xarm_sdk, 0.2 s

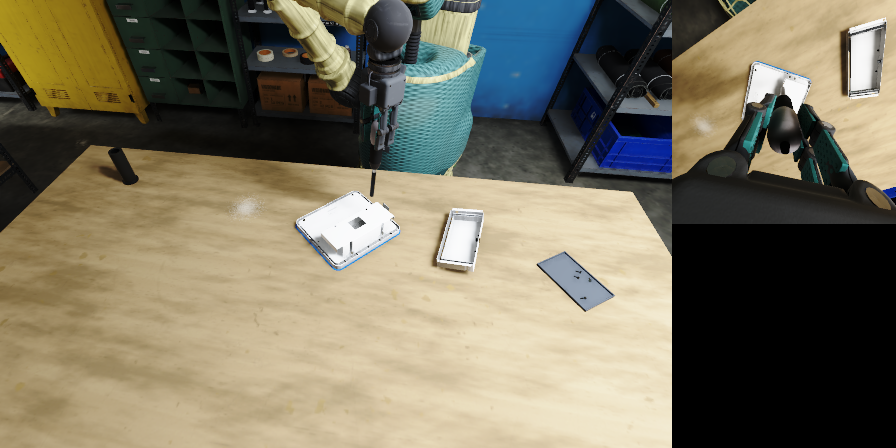R 565 158 281, 0 0 -100, 32 95 0, 32. Base. Camera 1209 475 750, -57 -38 -73, -55 83 -1
arm.set_servo_cartesian([564.8, 157.6, 281.4, -179.9, 0.1, 161.2])
arm.set_gripper_position(246)
base.move(0.0, 0.0, 0.0)

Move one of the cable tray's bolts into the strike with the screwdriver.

arm.set_servo_cartesian([585.4, 196.9, 274.8, -179.7, 0.5, 160.8])
arm.set_gripper_position(1)
